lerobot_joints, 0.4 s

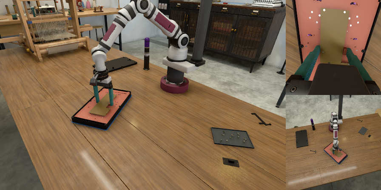R joints 11 48 92 -12 48 126, 438 -84 34, -1 0 -100, -51 86 0, 67. Camera 803 615 538, -57 -64 -52, -75 66 1
{"j1.pos": 10.8, "j2.pos": 47.6, "j3.pos": 91.7, "j4.pos": -12.4, "j5.pos": 47.5, "j6.pos": 125.8, "grip.pos": 83}

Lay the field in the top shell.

{"j1.pos": 10.9, "j2.pos": 47.8, "j3.pos": 91.2, "j4.pos": -12.4, "j5.pos": 48.1, "j6.pos": 125.4, "grip.pos": 100}
